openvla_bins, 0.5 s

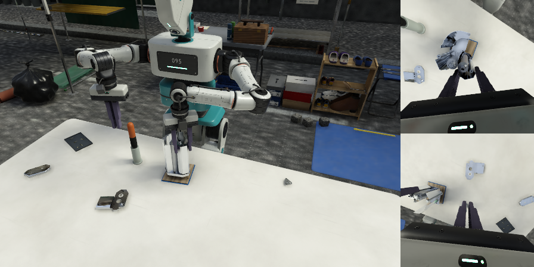R -331 -35 1086, 2 82 57, -100 -4 9, 8. L -73 62 1138, 2 82 58, 97 -16 19, 48. Base. Camera 887, -2 -82 -58

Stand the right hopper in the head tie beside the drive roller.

128 128 128 128 128 128 18 128 130 130 128 127 127 75 128 128 128
